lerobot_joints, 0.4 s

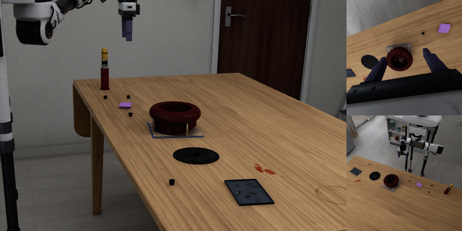R joints -59 106 61 128 60 102 110, 560 -52 1105, 0 0 -100, 8 100 0, 86. Torso joints 646. Base. Camera 143 -1780 1347, 32 90 -29, 95 -32 3
{"j1.pos": -59.5, "j2.pos": 105.7, "j3.pos": 61.4, "j4.pos": 127.5, "j5.pos": 59.5, "j6.pos": 101.6, "j7.pos": 109.6, "grip.pos": 78, "t1.pos": 645.5, "forward.pos": 0.0, "left.pos": 0.0, "turn_left.pos": 0.0}

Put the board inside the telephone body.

{"j1.pos": -70.4, "j2.pos": 98.7, "j3.pos": 70.5, "j4.pos": 131.6, "j5.pos": 70.2, "j6.pos": 98.3, "j7.pos": 125.2, "grip.pos": 75, "t1.pos": 644.9, "forward.pos": 0.0, "left.pos": 0.0, "turn_left.pos": 0.0}
